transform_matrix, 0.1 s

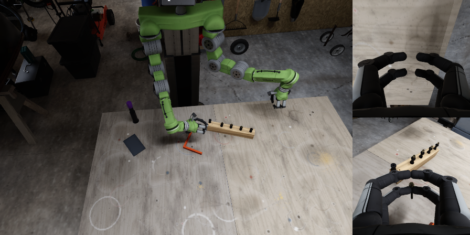R 524 106 136, -29 82 -50, 86 45 25, 0, tips 18 -6 130, 18 6 129, -18 8 130, -18 -7 130. L 402 592 138, -1 0 -100, -100 -1 1, 16, tips 18 16 131, 18 -16 131, -18 -16 131, -18 16 131. Base. Camera 1277 -40 1286, -59 -3 -81, 5 100 -7
right matrix: -0.430 0.857 -0.285 0.524 0.356 0.451 0.819 0.106 0.830 0.250 -0.499 0.136; gripper: 0.000; thumb: 0.018 -0.006 0.130; index: 0.018 0.006 0.129; middle: -0.018 0.008 0.130; ring: -0.018 -0.007 0.130
left matrix: 0.009 -1.000 -0.009 0.402 -1.000 -0.009 0.001 0.592 -0.001 0.009 -1.000 0.138; gripper: 0.016; thumb: 0.018 0.016 0.131; index: 0.018 -0.016 0.131; middle: -0.018 -0.016 0.131; ring: -0.018 0.016 0.131
base: 0.000 0.000 0.000

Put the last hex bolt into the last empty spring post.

right matrix: -0.249 0.898 -0.362 0.497 0.283 0.425 0.860 0.146 0.926 0.112 -0.360 0.147; thumb: 0.018 -0.004 0.128; index: 0.018 0.002 0.127; middle: -0.018 0.003 0.127; ring: -0.018 -0.003 0.127
left matrix: 0.009 -1.000 -0.009 0.402 -1.000 -0.009 0.000 0.592 0.000 0.009 -1.000 0.138; thumb: 0.018 0.015 0.131; ring: -0.018 0.015 0.131
